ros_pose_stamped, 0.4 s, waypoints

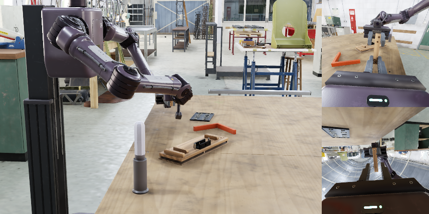R 428 141 907, -25 95 -21, -96 -26 -2, 30. L 418 181 861, 26 -96 -6, -96 -26 -2, 12. Base. Camera 561 -1653 1265, -10 97 -22, 99 10 0
right_pose: {position: {x: 0.4283, y: 0.1411, z: 0.9068}, orientation: {x: -0.622, y: 0.466, z: 0.495, w: 0.389}}
right_gripper: {position: 0.0300}
left_pose: {position: {x: 0.4177, y: 0.1808, z: 0.8613}, orientation: {x: 0.575, y: -0.448, z: 0.549, w: 0.409}}
left_gripper: {position: 0.0122}
base: {forward: 0.0000, left: 0.0000, turn_left: 0.000}

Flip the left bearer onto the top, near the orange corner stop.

right_pose: {position: {x: 0.4203, y: 0.1661, z: 0.9018}, orientation: {x: -0.627, y: 0.469, z: 0.489, w: 0.385}}
left_pose: {position: {x: 0.4176, y: 0.1809, z: 0.8614}, orientation: {x: 0.575, y: -0.448, z: 0.548, w: 0.410}}
left_gripper: {position: 0.0000}
